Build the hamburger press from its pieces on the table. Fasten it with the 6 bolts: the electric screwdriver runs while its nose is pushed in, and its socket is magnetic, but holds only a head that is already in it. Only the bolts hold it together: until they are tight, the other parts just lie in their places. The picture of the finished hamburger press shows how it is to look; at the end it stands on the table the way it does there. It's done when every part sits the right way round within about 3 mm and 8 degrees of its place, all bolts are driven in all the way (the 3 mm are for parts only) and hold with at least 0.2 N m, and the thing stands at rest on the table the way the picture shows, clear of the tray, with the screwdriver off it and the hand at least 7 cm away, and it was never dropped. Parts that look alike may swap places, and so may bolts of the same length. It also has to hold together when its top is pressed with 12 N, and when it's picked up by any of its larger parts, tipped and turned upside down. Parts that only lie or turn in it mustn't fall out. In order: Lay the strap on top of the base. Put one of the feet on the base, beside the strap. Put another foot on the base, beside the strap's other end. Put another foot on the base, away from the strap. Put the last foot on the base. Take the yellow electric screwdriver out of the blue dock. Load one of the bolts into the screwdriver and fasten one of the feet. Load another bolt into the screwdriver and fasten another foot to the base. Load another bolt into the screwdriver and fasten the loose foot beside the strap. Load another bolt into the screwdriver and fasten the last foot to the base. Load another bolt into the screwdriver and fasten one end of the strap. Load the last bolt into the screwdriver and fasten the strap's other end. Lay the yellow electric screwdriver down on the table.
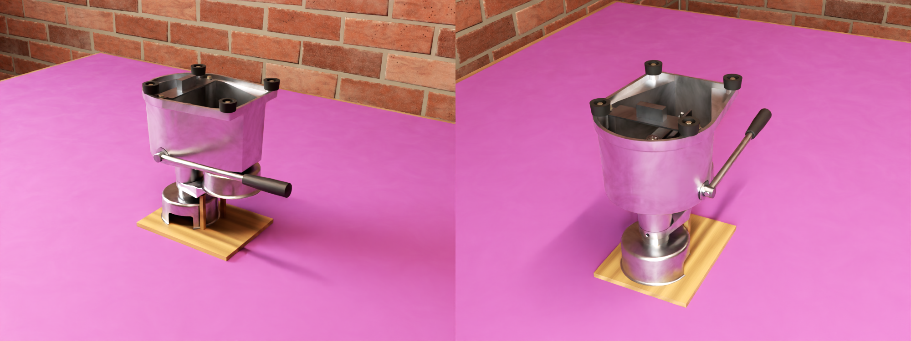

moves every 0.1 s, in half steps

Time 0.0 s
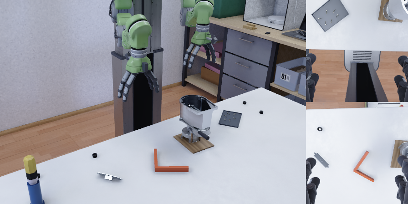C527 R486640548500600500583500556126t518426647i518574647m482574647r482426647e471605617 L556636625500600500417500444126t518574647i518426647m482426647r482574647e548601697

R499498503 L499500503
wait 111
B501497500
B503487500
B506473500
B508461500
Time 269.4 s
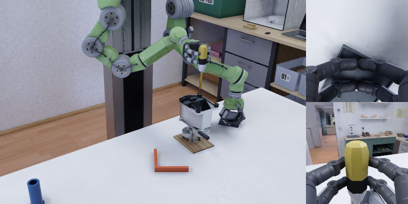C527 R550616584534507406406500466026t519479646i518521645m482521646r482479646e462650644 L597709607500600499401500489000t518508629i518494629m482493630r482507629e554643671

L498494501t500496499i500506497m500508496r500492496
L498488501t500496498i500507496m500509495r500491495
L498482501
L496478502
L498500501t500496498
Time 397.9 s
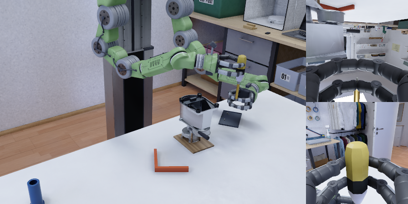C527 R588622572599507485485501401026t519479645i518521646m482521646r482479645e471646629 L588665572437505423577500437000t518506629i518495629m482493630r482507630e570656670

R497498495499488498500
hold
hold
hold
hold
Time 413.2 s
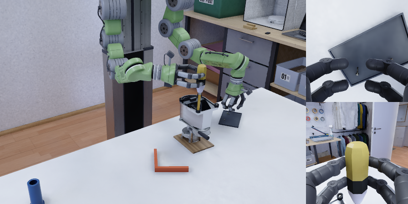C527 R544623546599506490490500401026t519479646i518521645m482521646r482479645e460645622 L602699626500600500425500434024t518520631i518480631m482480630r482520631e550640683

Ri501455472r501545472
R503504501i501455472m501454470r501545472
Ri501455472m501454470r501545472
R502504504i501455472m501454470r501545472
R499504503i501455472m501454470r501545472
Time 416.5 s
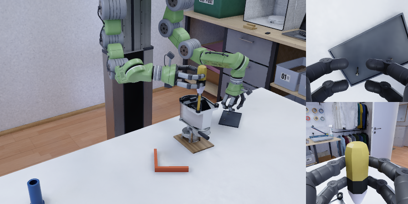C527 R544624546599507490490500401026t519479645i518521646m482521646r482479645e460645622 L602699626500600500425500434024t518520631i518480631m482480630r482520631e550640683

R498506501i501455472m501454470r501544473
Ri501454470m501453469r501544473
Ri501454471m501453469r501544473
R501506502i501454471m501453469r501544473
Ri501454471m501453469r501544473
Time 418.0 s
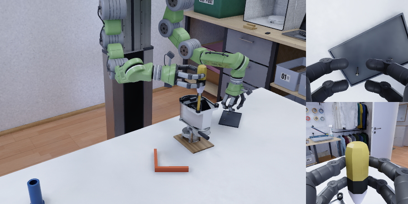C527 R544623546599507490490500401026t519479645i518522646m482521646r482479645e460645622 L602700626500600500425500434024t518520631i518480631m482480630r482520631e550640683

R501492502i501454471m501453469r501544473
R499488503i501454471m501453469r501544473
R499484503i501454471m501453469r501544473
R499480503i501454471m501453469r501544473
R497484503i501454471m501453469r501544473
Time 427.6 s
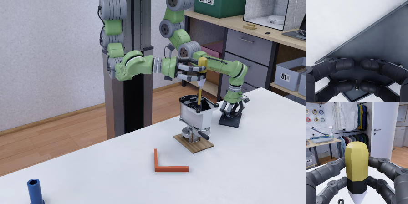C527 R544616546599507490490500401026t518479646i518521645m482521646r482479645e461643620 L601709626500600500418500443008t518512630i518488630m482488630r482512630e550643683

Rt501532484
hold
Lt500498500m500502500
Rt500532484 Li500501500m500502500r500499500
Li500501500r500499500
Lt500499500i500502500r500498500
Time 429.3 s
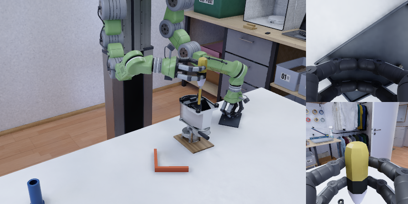C527 R544616546599507490490500401026t519479646i518521645m482521646r482479646e461643620 L601709626500600500418500443000t518507630i518493629m482493630r482507630e550643683

L498502501
hold
L499496503
hold
L501502502
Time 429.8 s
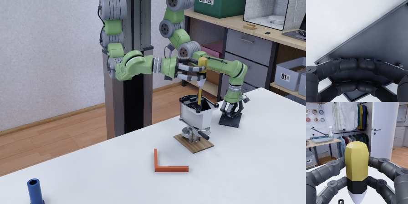C527 R544616546599507490490500401026t519479646i518521645m482521646r482479646e461643620 L601709626500600500418500443000t518507630i518493629m482493630r482507630e550643683

hold
L498496501
hold
L498502501500500500500
hold
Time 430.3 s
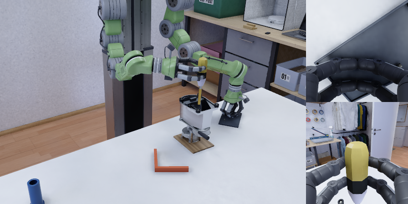C527 R544616546599507490490500401026t519479646i518521645m482521646r482479646e461643620 L601709626500600500418500443000t518507630i518493629m482493630r482507630e550643683

L499496503
hold
L501502502
hold
hold
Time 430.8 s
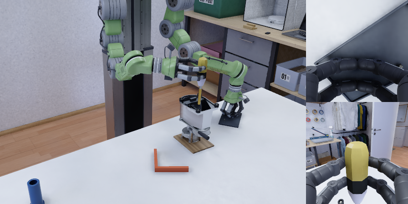C527 R544616546599507490490500401026t519479646i518521645m482521646r482479646e461643620 L601709626500600500418500443000t518507630i518493629m482493630r482507630e550643683

L499496503
L499494503t500497499i500504499m500505498r500495498
Lt500495497i500507496m500508495r500492495
L500490500i500508496m500509495r500491495
L500482500t500495497
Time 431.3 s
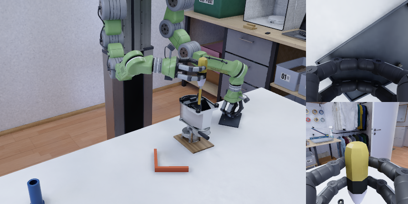C527 R544616546599507490490500401026t519479646i518521645m482521646r482479646e461643620 L601708626500600500418500443000t518506629i518494629m482493630r482507630e550643683

L499478503
L499480503
L499482503
hold
hold
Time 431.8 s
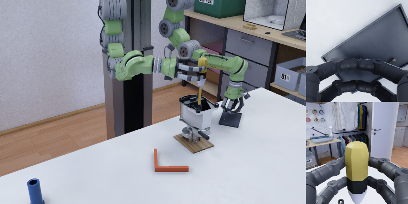C527 R544616546599507490490500401026t519479646i518521645m482521646r482479646e461643620 L601704626500600500418500443000t518506629i518494629m482493630r482506630e549641684

Lt500498498i500503498m500505497r500495497
Lt500499499i500502499m500503498r500497498
hold
hold
hold
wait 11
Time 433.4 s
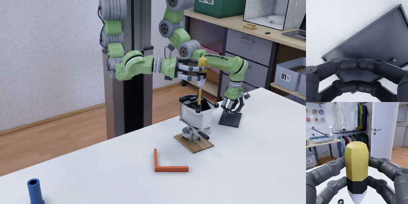C527 R544616546599507490490500401026t519479646i518521645m482521646r482479646e461643620 L601704626500600500418500443000t518506630i518494629m482494629r482506629e550641683

hold
R502494504 L499498498499502498500
R510490508 L499496494498508496500
R523482516500502500500 L501492488495518494500
R541478523500504500500 L502488481493530490500
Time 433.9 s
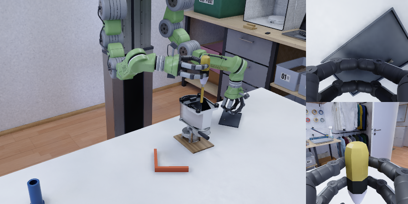C527 R548614547599507489489501401026t519479646i518521645m482521646r482479646e462643620 L602703624503600497413501451000t518506630i518494629m482494629r482506629e549642684

R557476529500504500500 L503486474491540485500
R574482536499506503500i501455471 L506482466489548481500
R583488541500508504500i501455471 L507478462487554477500
R586494548499510503500 L508476461486556475500
R584498554499512503500 L508476461486556475500
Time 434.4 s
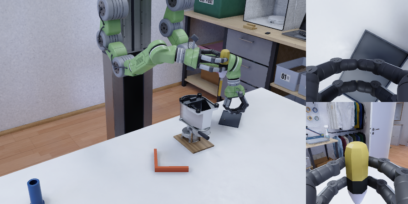C527 R568612557598510482482500402026t519479646i518521645m482521646r482479646e467642624 L604698613517597482402516494000t518506630i518494629m482494629r482506629e546644685

R582504559500514500500 L509474458486556475500
R576504560499514498500r501545473 L509474458488556475500
R565510556498514496500m501454469r501545473 L509474458487556473500
R552510546500512496500m501454469 L509476458487556473500t500497499i500503499m500503499r500497499
R536512534500510496500m501454469 L508478461487556473500
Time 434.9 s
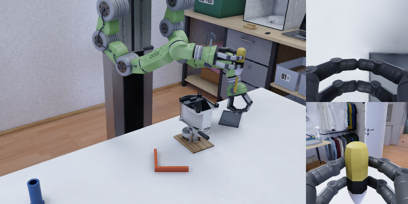C527 R586614570595508471471501404026t519479646i518521645m482521646r482479646e471642630 L607692601525589461417540539000t518506630i518494629m482494629r482506629e545647686

R518506520i501455472m501454470r501545473 L508476461486556474500
R507502510499502498500i501455472m501454470r501545473 L507478462485556472500i500504498m500504498r500496498
R499498503i501455472m501454470r501545473 L503480463485554472500
Ri501455472m501454470r501545473 L502478466482552471500
Ri501455472m501454470r501545473 L501478469481552469500
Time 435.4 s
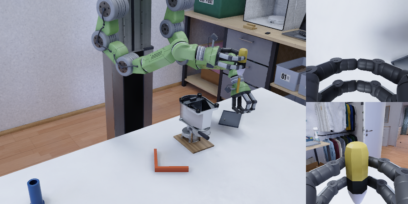C527 R588615571595507469469500405026t519479646i518521645m482521646r482479646e471643632 L608686591521576439456563564000t518506630i518494629m482494630r482506630e545650687

Ri501455472m501454470r501545473 L500480471480552467500
Ri501455472m501454470r501545473 L497480475480550465500
Ri501455472m501454470r501545473 L492480477479548464500
Ri501455472m501454470r501545473 L491480480478546462500
Ri501455472m501454470r501545473 L487480482476546463500
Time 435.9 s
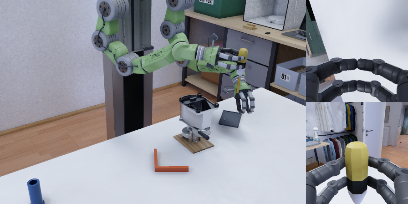C527 R588615571595507469469500405026t519479646i518521645m482521646r482479646e471643632 L607681584511558419508581559000t518506630i518494629m482494630r482506630e546653689

Ri501455472m501454470r501545473 L486480484475544461500
Ri501455472m501454470r501545473 L484480485474542459500
Ri501455472m501454470r501545473 L483480486474540457500
Ri501455472m501454470r501545473 L481480487474538457500
Ri501455472m501454470r501545473 L477480489473536455500
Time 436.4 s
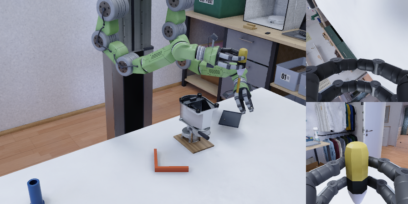C527 R588615571595507469469500405026t519479646i518521645m482521646r482479646e471643632 L602676579496536407555579528000t518506630i518494629m482494630r482506630e547656689

Ri501455472m501454470r501545473 L476480487473536455500
Ri501455472m501454470r501545473 L476480487472536454500
Ri501455472m501454470r501545473 L474480488472534454500
Ri501455472m501454470r501545473 L474480486473534455500
Ri501455472m501454470r501545473 L474480486473534455500
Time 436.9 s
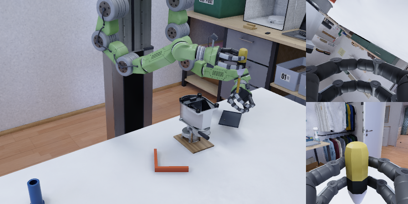C527 R588615571595507469469500405026t519479646i518521645m482521646r482479646e471643632 L596670575477518404585551489000t518506630i518494629m482494630r482506630e551657686

Ri501455472m501454470r501545473 L474480488470534454500t500497499i500505498m500505498r500495498
Ri501455472m501454470r501545473 L474480488470534454500t500496498i500506497m500505497r500495497
Ri501455472m501454470r501545473 L476480487472532458500m500506496r500494496
Ri501455472m501454470r501545473 L479482488472528462500t500495497i500508496m500508496r500493496
Ri501455472m501454470r501545473 L481484493477522469500t500494496m500508495r500492495
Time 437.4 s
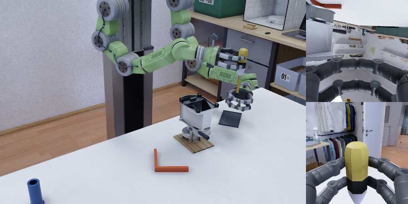C527 R588615571595507469469500405026t519479646i518521645m482521646r482479646e471643632 L590666572456506411589510456000t518506630i518494629m482494630r482506630e559655679

Ri501455472m501454470r501545473 L488488497484516479500i500509495m500509495r500491495
Ri501455472m501454470r501545473 L491492500490510487500m500509494
Ri501455472m501454470r501545473 L496494500t500494496i500509495
Ri501455472m501454470r501545473 Lr500491494
Ri501455472m501454470r501545473
Ri501455472m501454470r501545473
Ri501455472m501454470r501545473
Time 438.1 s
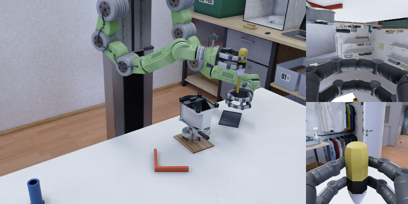C527 R588615571595507469469500405026t519479646i518521645m482521646r482479646e471643632 L588665572451504413587501451000t518505630i518494629m482494630r482506630e562653676

Ri501455472m501454470r501545473
Ri501455472m501454470r501545473
Ri501455472m501454470r501545473
Ri501455472m501454470r501545473
Ri501455472m501454470r501545473
Ri501455472m501454470r501545473
Ri501455472m501454470r501545473
Ri501455472m501454470r501545473
Ri501455472m501454470r501545473
Ri501455472m501454470r501545473
Ri501455472m501454470r501545473
R499500503i501455472m501454470r501545473
R499512503500498500500i501455472m501454470r501545473
R498520501t499532483i501455472m501454470r501545473
R496520502499496498500i501455472m501454470r501545473
R497512503i501455472m501454470r501545473
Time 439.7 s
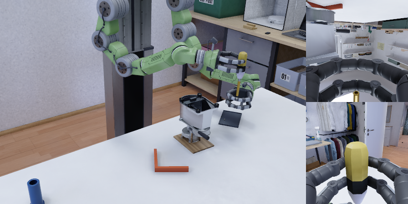C527 R588619572596506472471500404026t518479646i518521645m482521646r482479646e470644632 L588665572451504413587501451000t518505630i518494629m482494630r482506630e562653676

R498506501500498500500i501455472m501454470r501545473 L496498502
R498502501i501455472m501454470r501545473
Ri501455472m501454470r501545473
Ri501455472m501454470r501545473
Ri501455472m501454470r501545473
Ri501455472m501454470r501545473
Ri501455472m501454470r501545473
Ri501455472m501454470r501545473
Ri501455472m501454470r501545473
Ri501455472m501454470r501545473
Rm501454470r501545473
R497500503t501533483m501454470
R497504503
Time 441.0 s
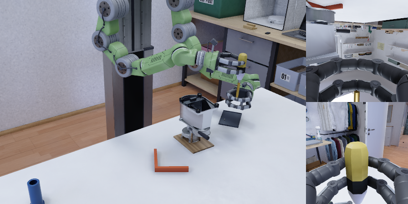C527 R588620572596507472472500404026t518479646i518521645m482521646r482479646e470644632 L588665572451504413587501451000t518505630i518494629m482494630r482506630e562653676

R496506502
R496506502
R496504502 Lt500495497i500508496m500508495r500492495
R498502501 Lt500497498i500504498m500504497r500496497
hold
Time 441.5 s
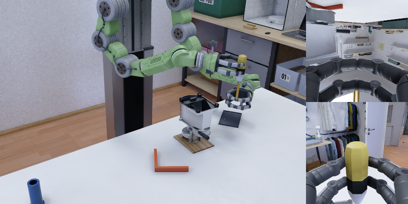C527 R588622572596506472472500404026t519479646i518521645m482521646r482479646e470645632 L588665572451505413587501451000t518505630i518494630m482494630r482506630e562653676

R499500503
Lm500504498
R498500505i501455472 Lt500497498
Ri501455472
R495500504i501455472
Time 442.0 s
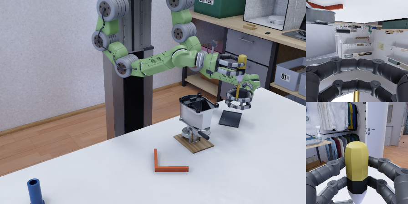C527 R588622572596507472472500404026t519479646i518521645m482521646r482479646e470645632 L588665572451504413587501451000t518506630i518494630m482494630r482506630e562653676

R495500503i501455472
R494500501i501455472
R494500501i501455472
R495500498i501455472r501545472
Ri501455472r501545472
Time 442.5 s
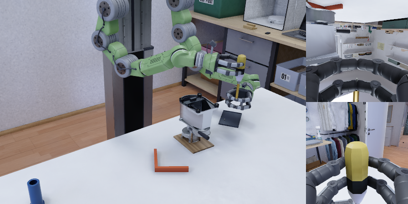C527 R588622572596506472472500404026t519479646i518521645m482521646r482479646e469645633 L588665572451504413587501451000t518506630i518494630m482494630r482506630e562653676

R499500498t499532483i501455472r501545472
R499500498i501455472r501545472
R500498500i501455472m501454471r501545472
R501498502i501455472r501545472 Lr500495498
R502496504i501455472r501545472
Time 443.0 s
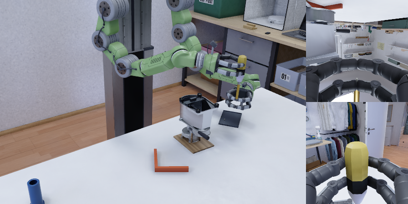C527 R588622572596507472472501404026t518479646i518521645m482521646r482479646e470645632 L588665572451504413587501451000t518506630i518494630m482494630r482506630e562653676

Ri501455472r501545472
R495498504
R495500503500494500500
R496500500500480500500
R497498499502480499500
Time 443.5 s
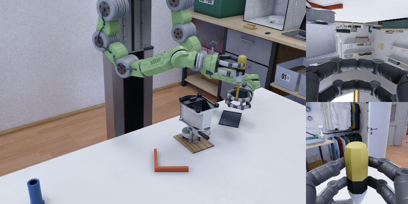C527 R588622572597507478478500403026t518479646i518521645m482521646r482479646e470645631 L588665572451504413587501451000t518506630i518494630m482494630r482505630e562653676

R498500501502506499500
R498500505500532500500
R498498510500540500500
R497496508499516498500
R496498502499488498500
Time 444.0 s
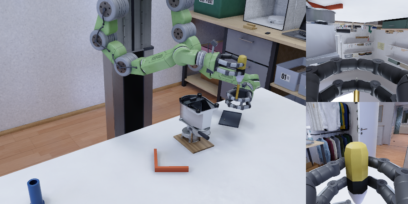C527 R588622572593507463463500407026t518479646i518521645m482521646r482479646e469644634 L588665572451504413587501451000t518506630i518494630m482494630r482506630e562653676

R497500497500480500500e505496487
R497500497 Le503500497
Rt501533483
hold
hold
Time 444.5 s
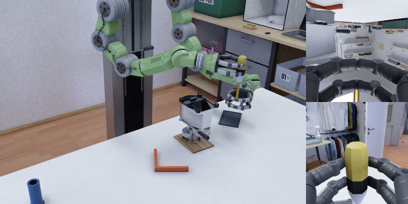C527 R588622572596507472472500404026t518479646i518521645m482521646r482479646e469644633 L588665572451504413587501451000t518506630i518494630m482494630r482505630e562654676

hold
hold
hold
hold
hold
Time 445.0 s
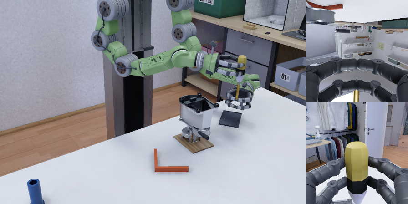C527 R588622572596507472472500404026t519479646i518521645m482521646r482479646e469644633 L588665572451504413587501451000t518506630i518494630m482494630r482505630e562654676

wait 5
L498498501
L498500501
L496502502i500504498r500496497
L496508502t500497499m500504498r500497498
L496518502i500503499
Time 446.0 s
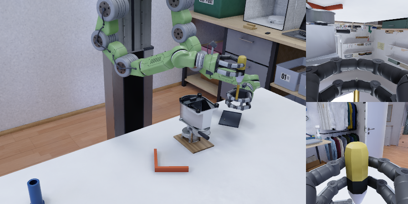C527 R588623572596507472472500404026t519479646i518521645m482521646r482479646e469644633 L588665572451504413587500451000t518506630i518494630m482494630r482506630e562654676

L498526501t500498499m500503498
L498528501r500497498
L498518501
hold
L496498502
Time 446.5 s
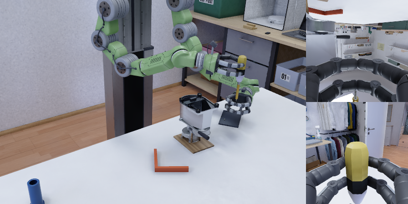C527 R588623572596507472472500404026t519479646i518521645m482521646r482479646e469644633 L588671572451504413587501451000t518506631i518494630m482494630r482506630e562654676

L496498502
hold
hold
hold
hold
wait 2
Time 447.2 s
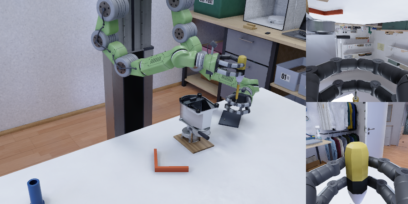C527 R588623572596507472472500404026t519479646i518521645m482521646r482479646e469644633 L588671572451504413587501451000t518506631i518494630m482494630r482506630e562654676

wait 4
Rr501545472
Rm501454471r501545472
Rm501454471r501545472
Rm501454471r501545472
Rm501454471r501545472
Rm501454471r501545472
Rm501454471r501545472
Ri501455472m501454471r501545472
Ri501455472m501454471r501545472
Ri501455472m501454471r501545472
Ri501455472m501454471r501545472
